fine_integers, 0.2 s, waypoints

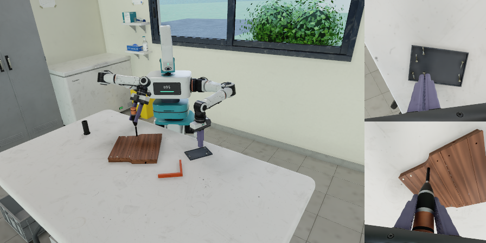R 448 -172 162, 47 -27 -84, 50 86 0, 36. L 536 270 39, -1 -1 -100, 72 -70 0, 2. Base. Camera 1914 384 875, -89 -14 -44, -14 99 -4
44780,-17200,16170,6729,24954,-1943,3618,53619,27025,3936,28905,12192,-138,193,0,0,0

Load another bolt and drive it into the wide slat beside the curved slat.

44772,-17241,15906,6716,24983,-1947,0,53545,26906,6836,28937,12206,-192,239,2,2,-2
